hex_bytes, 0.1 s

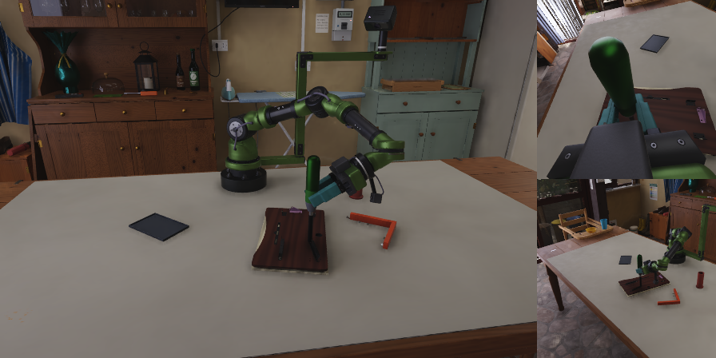R 109 361 810, -85 50 -13, -15 0 99, 32. Camera 507, 0 36 93, 100 0 0

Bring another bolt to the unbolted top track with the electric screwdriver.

800800800800800800C2C
